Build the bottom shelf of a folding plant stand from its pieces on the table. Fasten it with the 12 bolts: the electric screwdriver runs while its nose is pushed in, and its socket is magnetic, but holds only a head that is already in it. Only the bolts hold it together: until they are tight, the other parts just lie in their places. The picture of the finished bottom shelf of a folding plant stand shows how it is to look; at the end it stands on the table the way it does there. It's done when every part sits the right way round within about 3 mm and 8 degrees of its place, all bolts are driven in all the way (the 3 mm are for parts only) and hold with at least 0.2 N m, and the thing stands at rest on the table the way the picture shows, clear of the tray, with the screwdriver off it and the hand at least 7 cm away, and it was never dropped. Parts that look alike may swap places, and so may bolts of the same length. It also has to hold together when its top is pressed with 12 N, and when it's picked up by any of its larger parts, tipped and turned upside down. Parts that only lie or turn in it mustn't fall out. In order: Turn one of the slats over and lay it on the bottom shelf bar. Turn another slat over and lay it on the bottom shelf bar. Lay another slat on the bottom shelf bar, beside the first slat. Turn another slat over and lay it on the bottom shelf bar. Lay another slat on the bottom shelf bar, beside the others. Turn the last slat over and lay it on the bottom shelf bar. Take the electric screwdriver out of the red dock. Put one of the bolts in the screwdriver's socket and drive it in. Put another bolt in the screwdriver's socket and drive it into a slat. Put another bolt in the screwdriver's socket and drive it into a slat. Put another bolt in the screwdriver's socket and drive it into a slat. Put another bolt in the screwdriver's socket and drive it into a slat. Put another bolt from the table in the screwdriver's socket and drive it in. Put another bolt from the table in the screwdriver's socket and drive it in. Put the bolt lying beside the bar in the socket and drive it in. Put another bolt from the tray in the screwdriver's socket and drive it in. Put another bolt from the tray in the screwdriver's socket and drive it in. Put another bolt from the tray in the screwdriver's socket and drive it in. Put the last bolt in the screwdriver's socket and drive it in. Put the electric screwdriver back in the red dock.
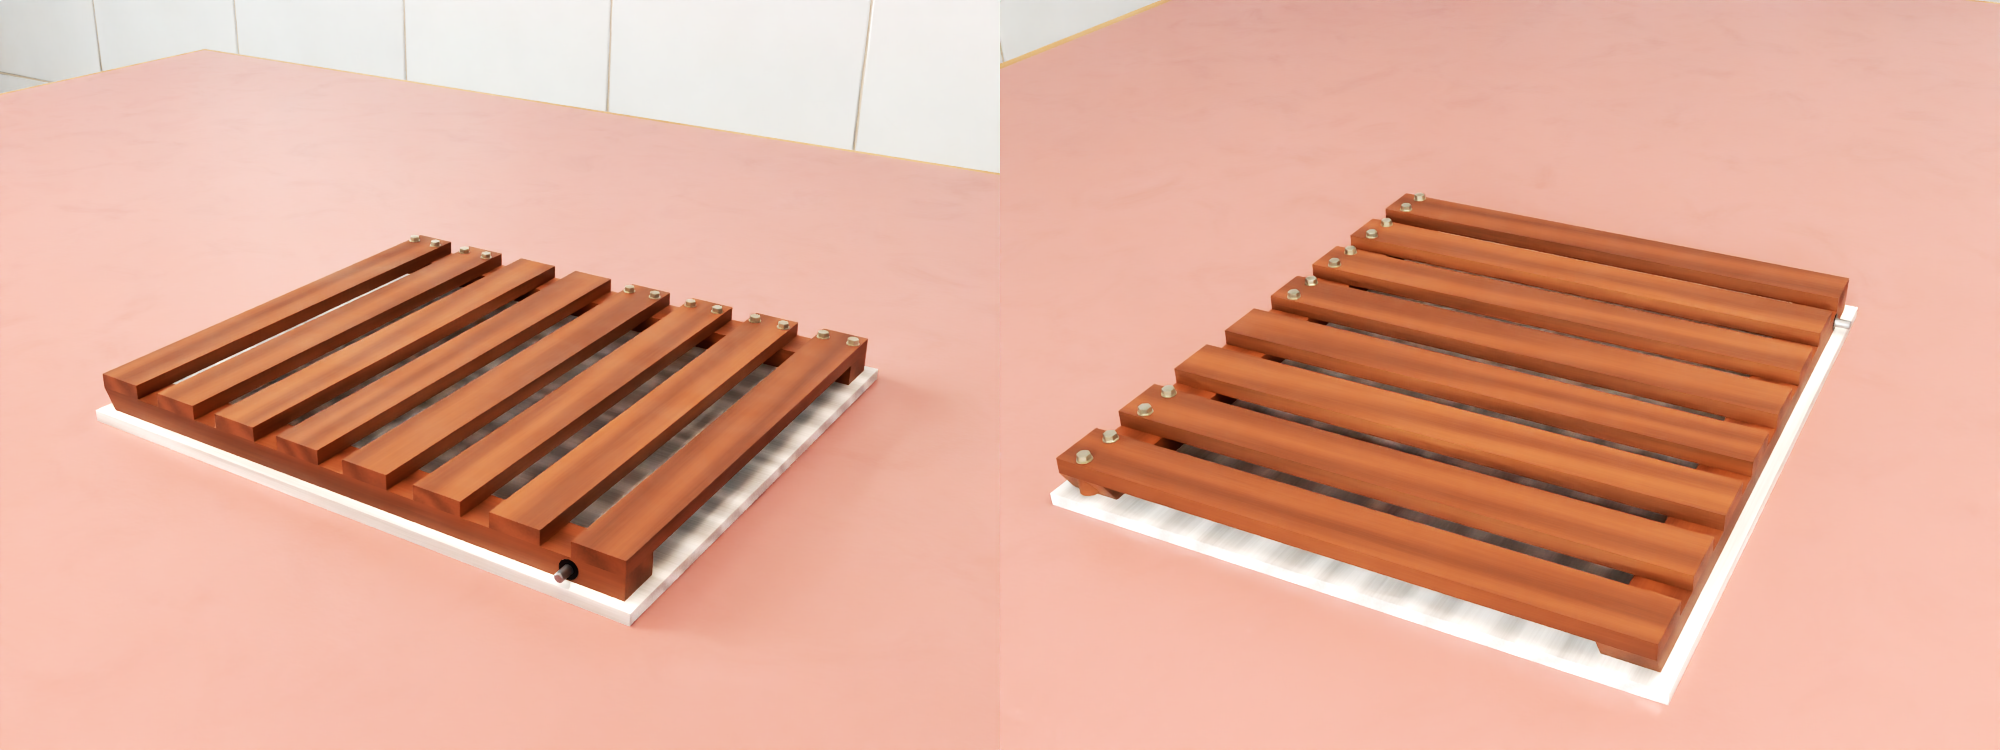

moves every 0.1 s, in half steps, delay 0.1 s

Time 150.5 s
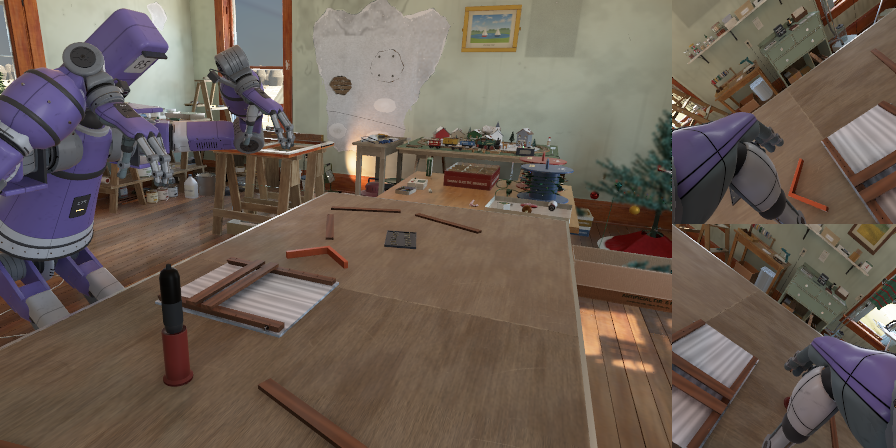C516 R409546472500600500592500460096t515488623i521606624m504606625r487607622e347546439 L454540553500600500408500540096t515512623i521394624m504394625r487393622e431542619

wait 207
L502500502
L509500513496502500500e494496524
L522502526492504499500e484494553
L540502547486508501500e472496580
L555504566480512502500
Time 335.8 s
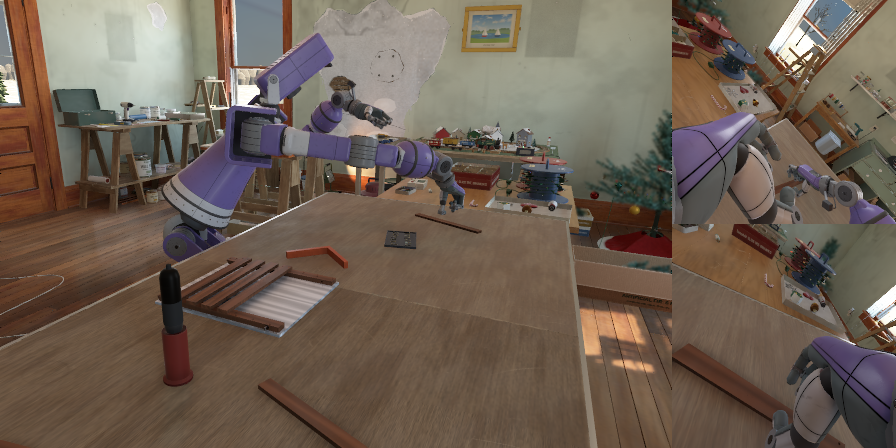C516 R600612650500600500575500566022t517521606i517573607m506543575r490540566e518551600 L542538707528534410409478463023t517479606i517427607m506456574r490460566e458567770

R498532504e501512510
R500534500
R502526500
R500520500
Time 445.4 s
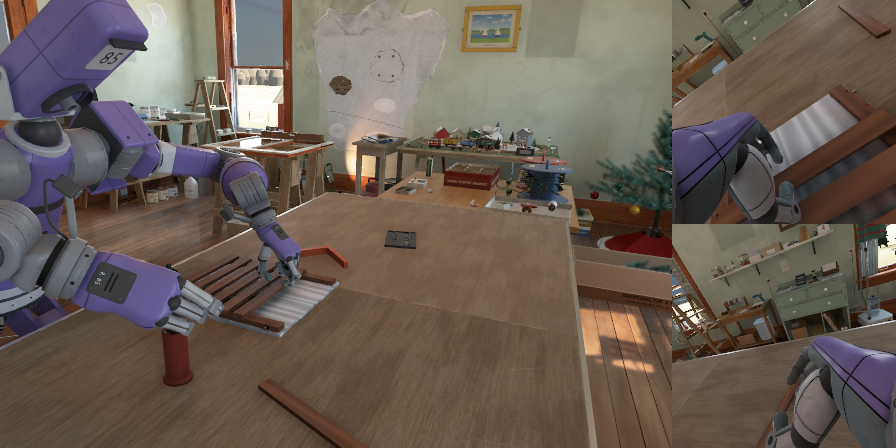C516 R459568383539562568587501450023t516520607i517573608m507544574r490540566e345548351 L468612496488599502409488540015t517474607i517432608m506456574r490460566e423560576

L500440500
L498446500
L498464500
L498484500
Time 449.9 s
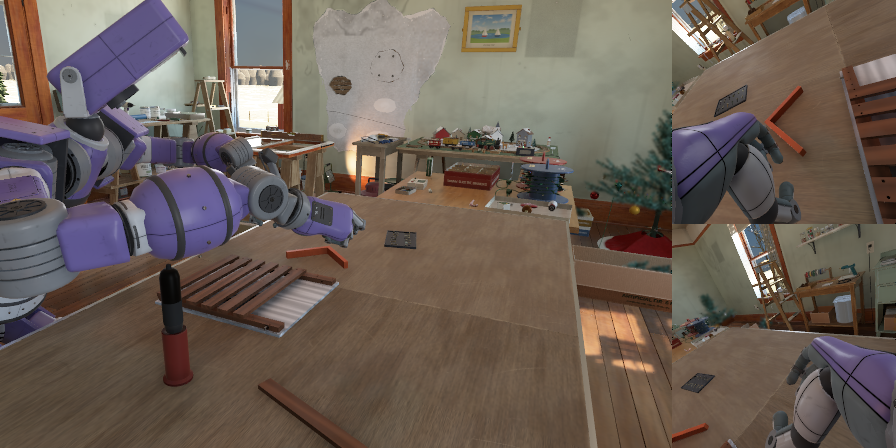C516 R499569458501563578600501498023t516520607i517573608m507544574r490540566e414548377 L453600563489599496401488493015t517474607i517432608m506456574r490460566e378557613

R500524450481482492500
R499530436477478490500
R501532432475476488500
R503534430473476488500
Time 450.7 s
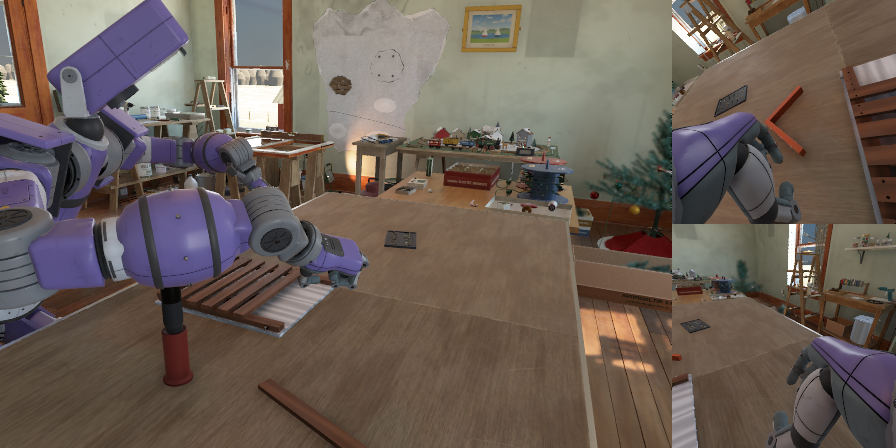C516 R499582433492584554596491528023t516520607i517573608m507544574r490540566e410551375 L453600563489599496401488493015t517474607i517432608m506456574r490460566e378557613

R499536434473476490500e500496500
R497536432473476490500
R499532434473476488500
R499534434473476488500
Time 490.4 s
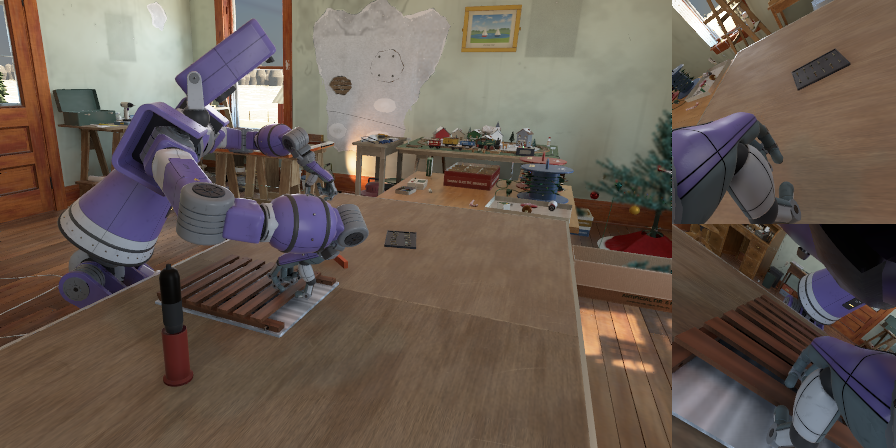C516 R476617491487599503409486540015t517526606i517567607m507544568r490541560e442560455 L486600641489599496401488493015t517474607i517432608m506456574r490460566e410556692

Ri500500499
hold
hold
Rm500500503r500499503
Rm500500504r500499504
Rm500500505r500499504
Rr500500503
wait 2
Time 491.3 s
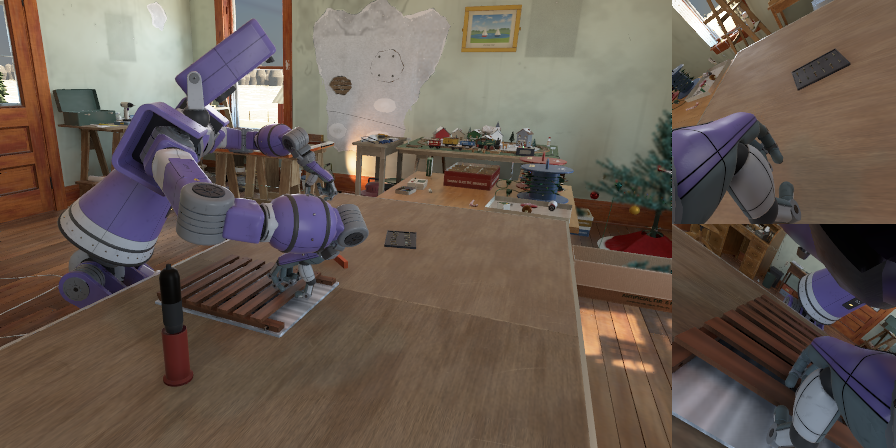C516 R476617491487599503409486540014t517526606i517567607m507544573r490540565e442560455 L486600641489599496401488493015t517474607i517432608m506456574r490460566e410556692

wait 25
R502500498
R502498498
R502494500
R500492502
R500490502
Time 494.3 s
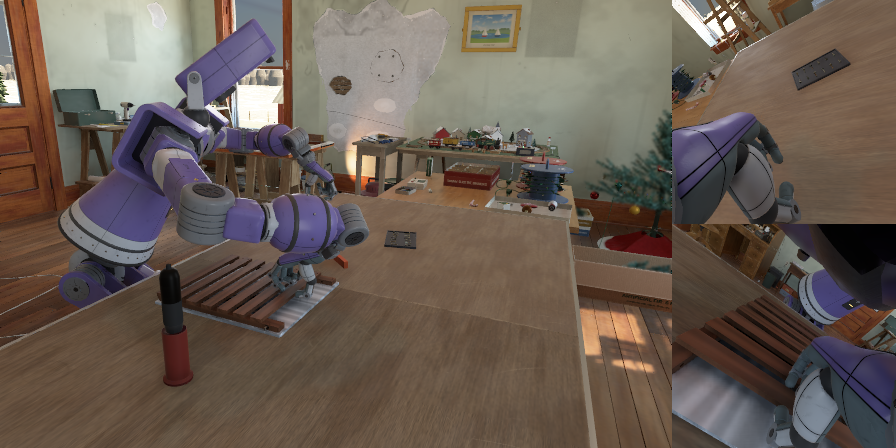C516 R476617491487599503409486540015t517526606i517567607m507544574r490540566e442559455 L486600641489599496401488493015t517474607i517432608m506456574r490460566e410556692

R500488500
R500484500
R500478500
R500466502
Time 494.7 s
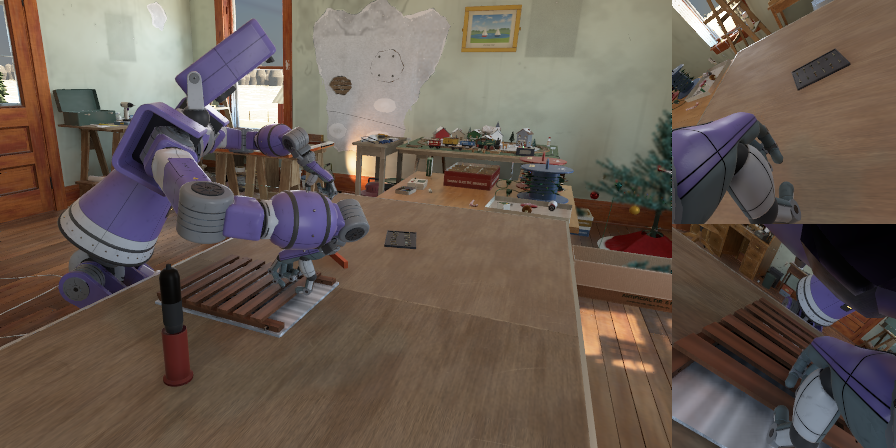C516 R476614491487599503409486540015t517526606i517567607m507544574r490540566e442559454 L486600641489599496401488493015t517474607i517432608m506456574r490460566e410556692

R508446507500506500500e502478494
R515434511502516500500
R527438516502526500500
R533454521502532502500
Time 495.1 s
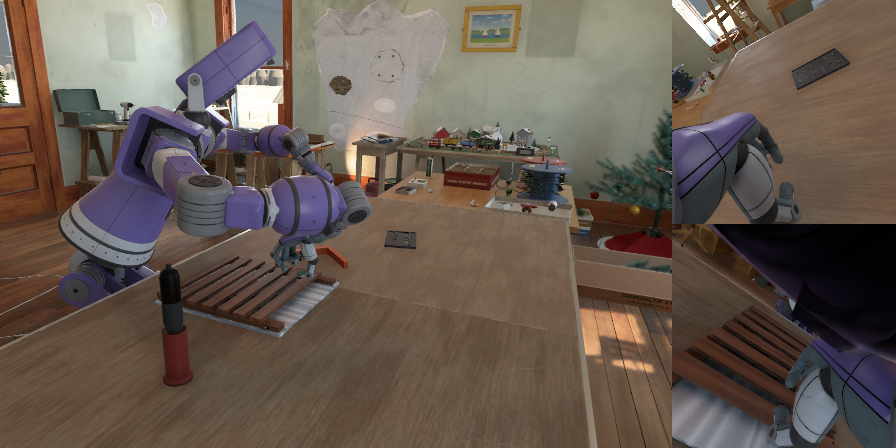C516 R477605492487599504411487543015t517526606i517567607m507544574r490540566e442555454 L486600641488599496401488493015t517474607i517432608m506456574r490460566e410558692

R536464527502534502500
R536472529502536502500
R534474527502536502500
R534474525502536502500
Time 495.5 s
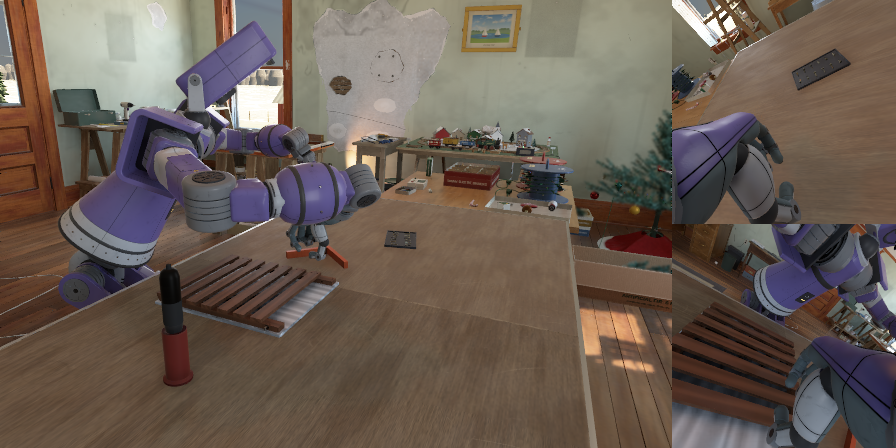C516 R485595498487599508425485565015t517526606i517567607m507544574r490540566e445554455 L486600642489599496401488493015t517474607i517432608m506456574r490460566e410557692

R534474525502536500500
R536472527502536500500
R536472525502536502500
R534474525502536502500
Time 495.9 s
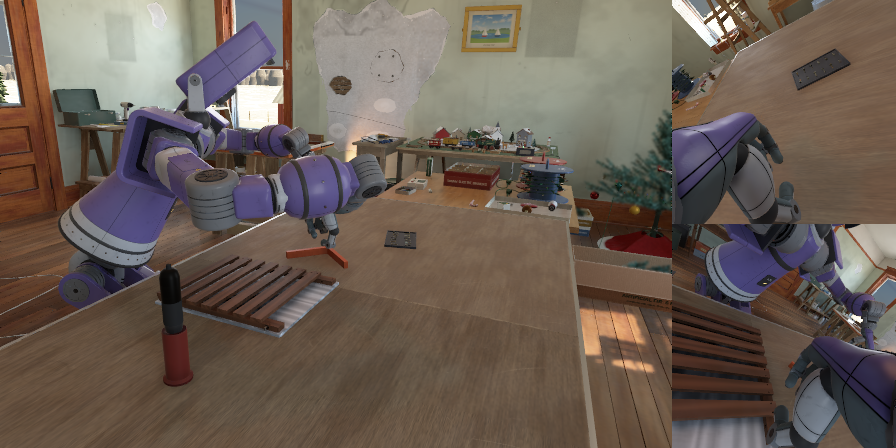C516 R493589503489599513446483582015t517526606i517567607m507544574r490540566e447553456 L486600641489599496401488493015t517474607i517432608m506456574r490460566e410557692

R534472525502536500500e500488500
R532472525502536500500
R534472525502536500500
R534474525502534500500
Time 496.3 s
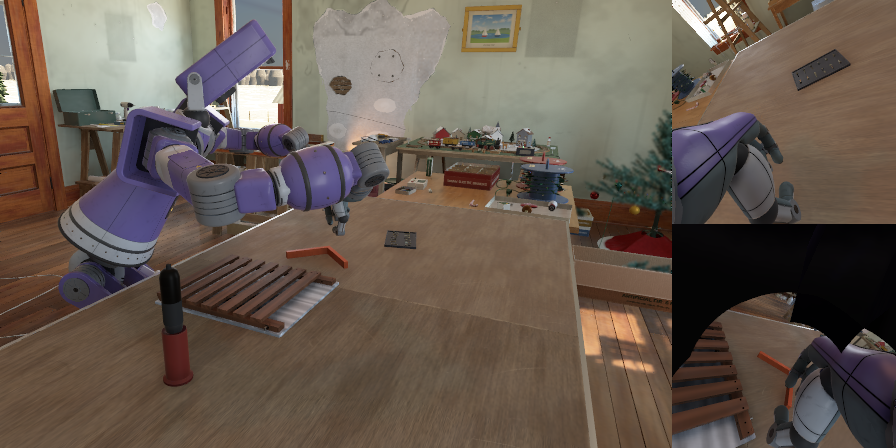C516 R499583508491598516467482593015t517526606i517567607m507544574r490540566e447551457 L486600641489599496401488493015t517474607i517432608m506456574r490460566e410557692

R534472527502536500500
R532474527502536500500
R534472527504536500500
R534472527504536500500
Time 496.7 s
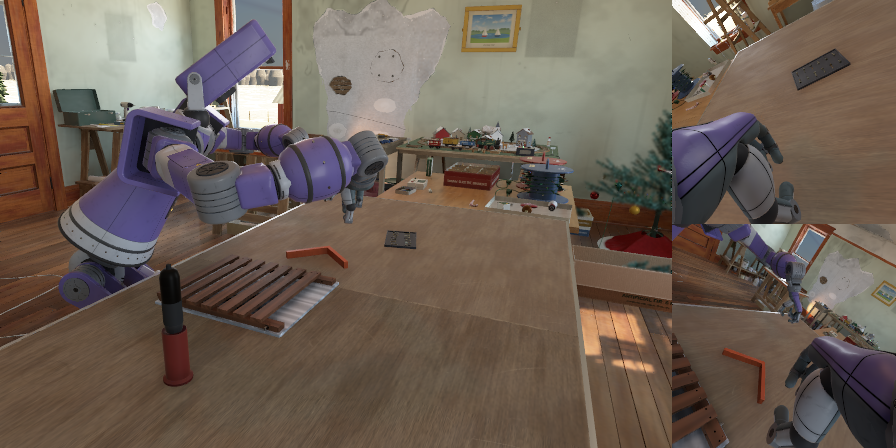C516 R508577515496598519496481598015t517526606i517567607m507544574r490540566e448550457 L486600641489599496401488493015t517474607i517432608m506456574r490460566e410557692

R534474527502536502500
R534474527502536502500e504484502
R534474527502536500500
R534474527502536500500
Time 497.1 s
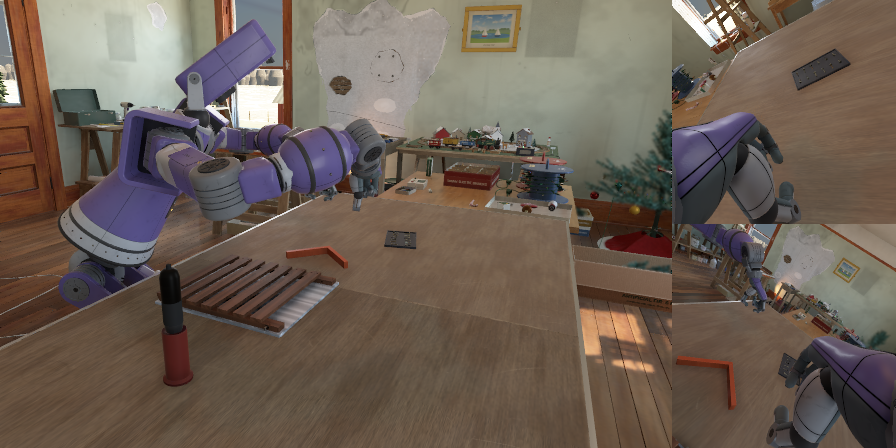C516 R515571521499598521523479595015t517526606i517567607m507544574r490540566e449548457 L486600642489599496401488493015t517474607i517432608m506456574r490460566e410556692

R534474529502536500500
R534472527502536500500
R532472525502536500500
R532472523502534500500
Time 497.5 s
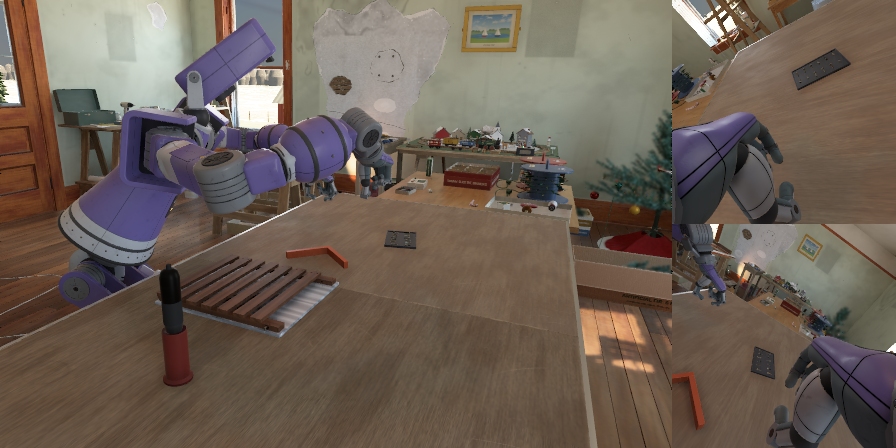C516 R522566526504597522544479587015t517526606i517567607m507544574r490540566e451545459 L486600642489599496401488493015t517474607i517432608m506456574r490460566e410556692

R527480518502526500500
R517488513500518500500
R508494507
R502496502
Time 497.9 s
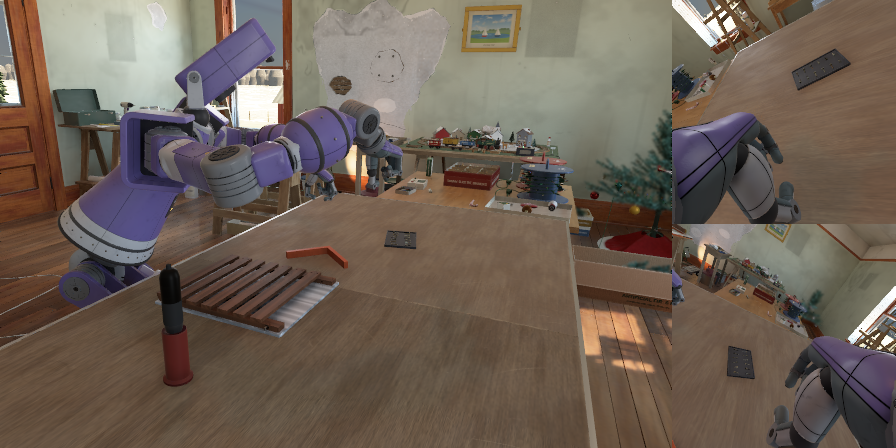C516 R529561530508597521563478574015t517526606i517567607m507544574r490540566e454543461 L486600642489599496401488493015t517474607i517432608m506456574r490460566e410556692

hold
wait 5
B500498498
B500494493
B499489487
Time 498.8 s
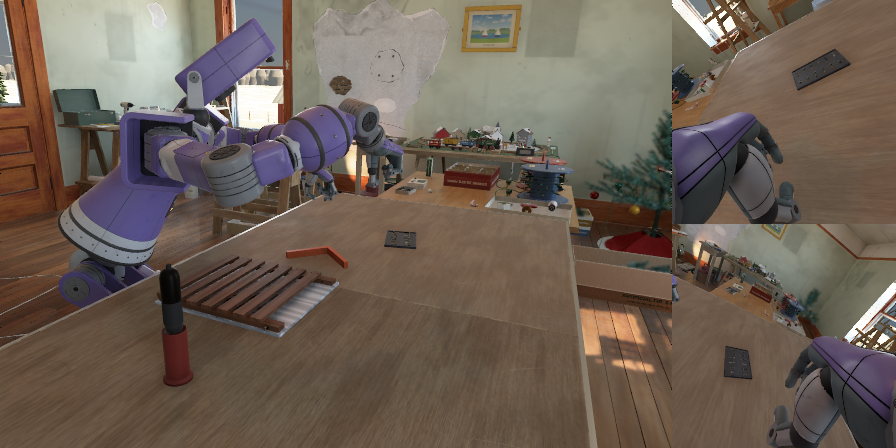C516 R529560530509597521564478574015t517526606i517567607m507544574r490540566e454543461 L486600641489599496401488493015t517474607i517432608m506456574r490460566e410556691

B498484482
B498480476
B498476471
B497472467
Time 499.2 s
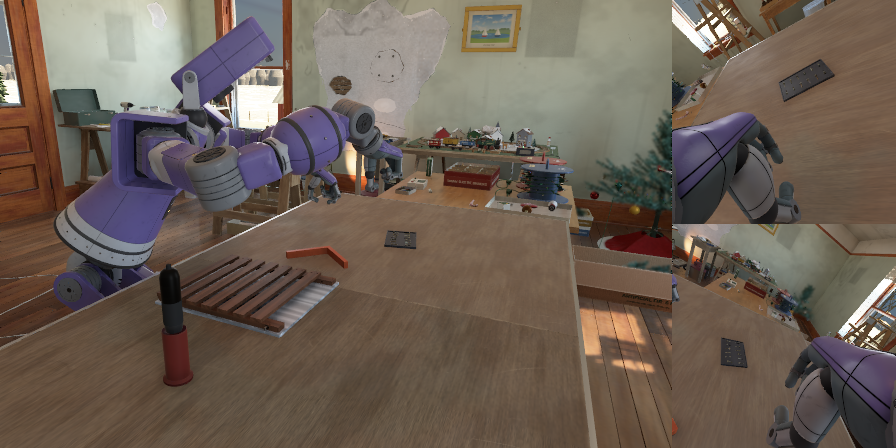C516 R527560516510597521568478570015t517526606i517567607m507544574r490540566e448543451 L489600629488599497401488498015t517474607i517432608m506456574r490460566e417556683

B497469465
B497467461
B496465458
B496463456
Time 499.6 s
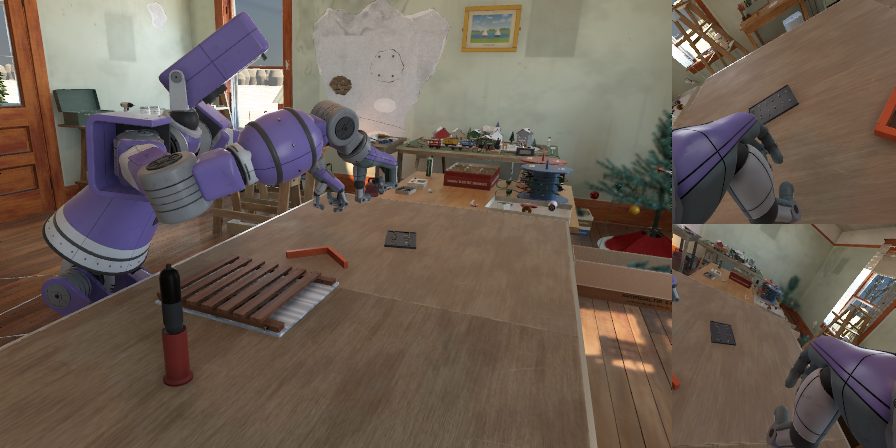C516 R521560492512597520574478564015t517526606i517567607m507544574r490540566e435543431 L495600607488599498401488507015t517474607i517432608m506456574r490460566e429556665

B496462456
B496463457
B496463456
R500500500 B496464457
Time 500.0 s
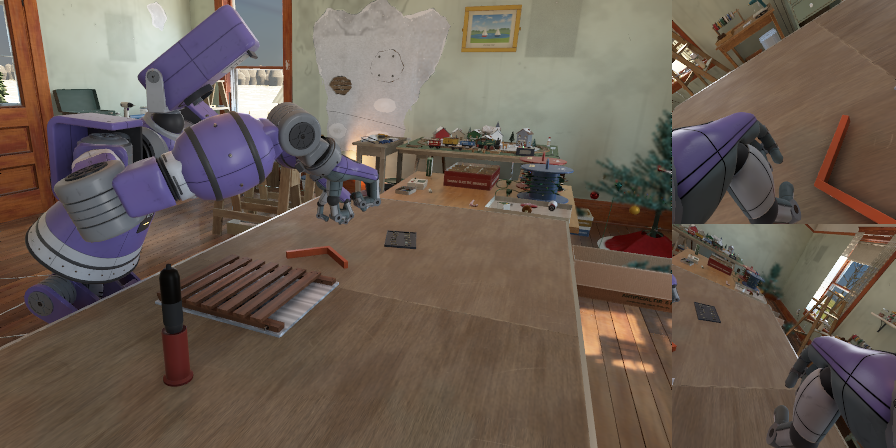C516 R508560453515597518582478553015t517526606i517567607m507544574r490540566e416543408 L499600572488599500403488522015t517474607i517432608m506456574r490460566e441556641

B496467461
B497470464
B497472467
B498476471
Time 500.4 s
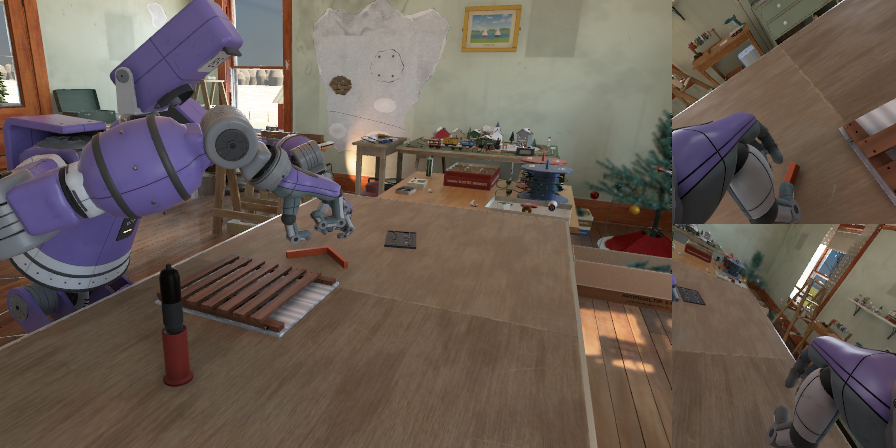C516 R495560426516597516587478543015t517526606i517567607m507544574r490540566e396543390 L498600545488599501406488532015t517474607i517432608m506456574r490460566e449556618

B498480477
B498484481
B499488486
B500493492
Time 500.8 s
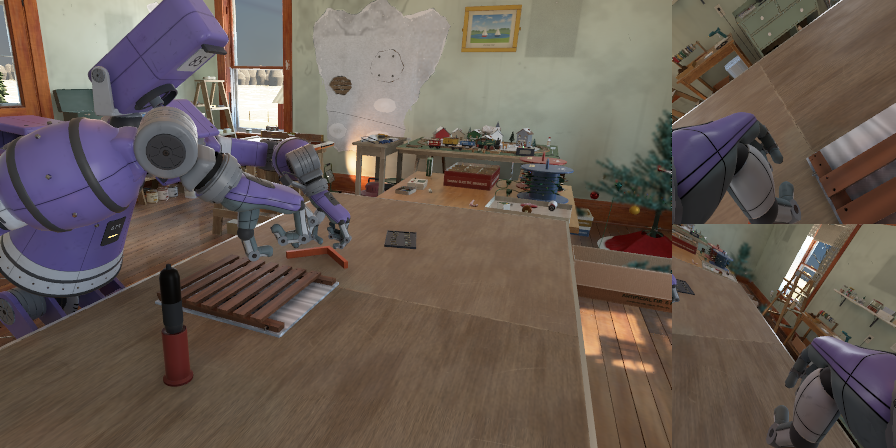C516 R482560406518597515591478535015t517526606i517567607m507544574r490540566e383543379 L496600524488599502409488540015t517474607i517432608m506456574r490460566e452556604

hold
hold
hold
hold
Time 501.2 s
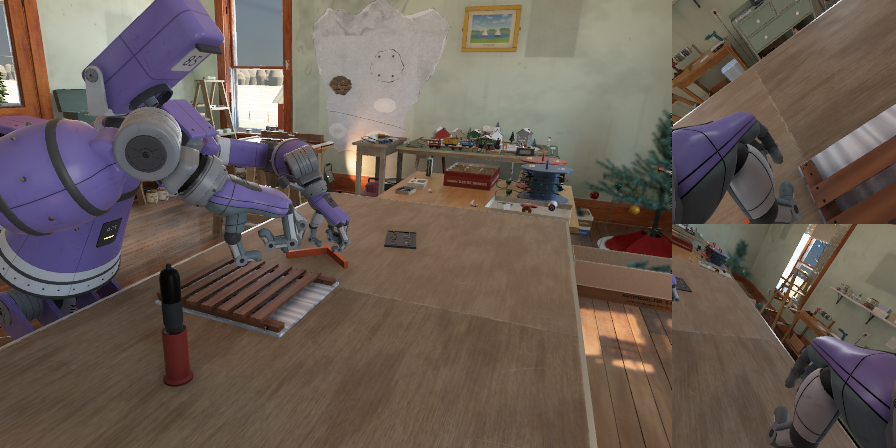C516 R480560402518597515591478534015t517526606i517567607m507544574r490540566e381543378 L495600520488599502410488542015t517474607i517432608m506456574r490460566e453556601

hold
hold
hold
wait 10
R498502496500504500500t499495500i499505500
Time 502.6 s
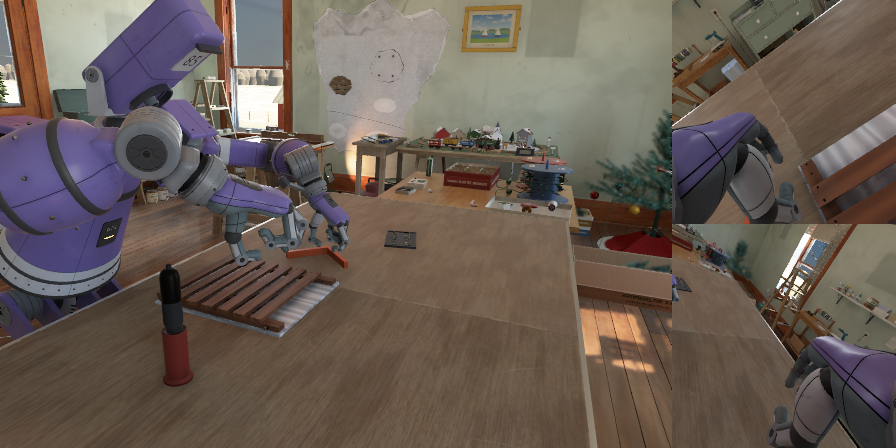C516 R480560403518597514591478534015t517526606i517567607m507544574r490540566e381543378 L495600520488599502410488542015t517474607i517432608m506456574r490460566e453556601

R495504490500510500500i499506500
R492510479502518502500
R490518469502526504500i500502500
R487522463502534504500
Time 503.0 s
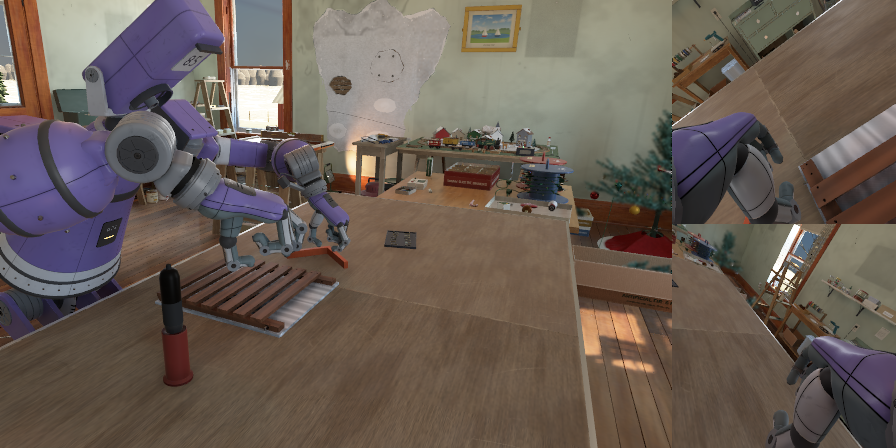C516 R479562399518597513595479525022t517521606i517573607m507544574r490540566e378543377 L495600520488599502410488542015t517474607i517432608m506456574r490460566e453556601

R485522459502536504500
R483522457502536504500
R483522457502538504500
R483524459502538504500
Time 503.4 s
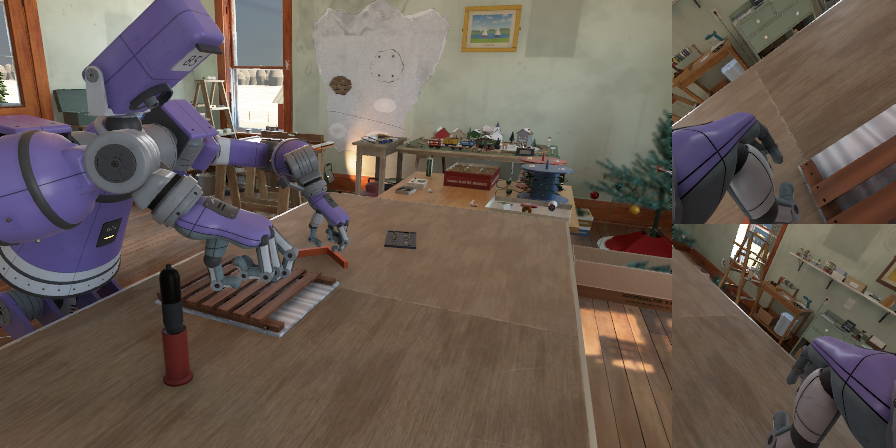C516 R475567390518598510598482498022t517521606i517573607m507544574r490540566e372544376 L495600520488599502410488542015t517474607i517432608m506456574r490460566e453556601

R485526459502536504500
R485526457502536504500
R485524457502538504500
R485522459502538504500
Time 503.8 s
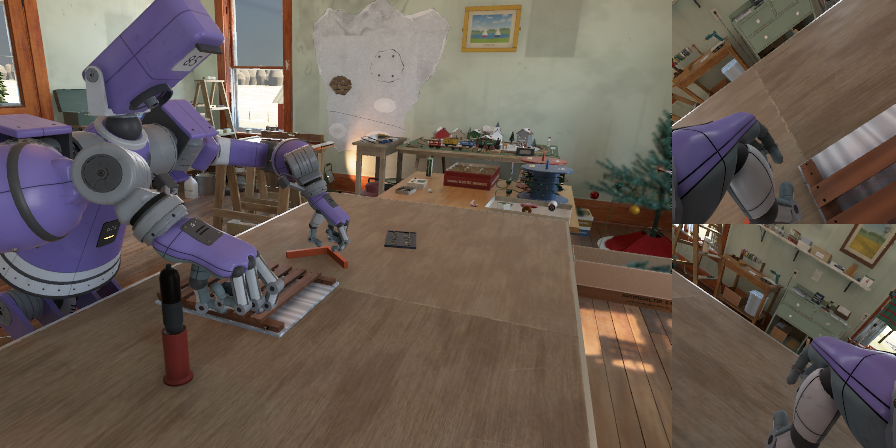C516 R472572381518598507595485471022t517521606i517573607m507544574r490540566e368544376 L495600520488599502410488542015t517474607i517432608m506456574r490460566e453556601

R487522461502536504500
R485524461502536504500e494496500
R485524461502536504500
R485522459502536504500
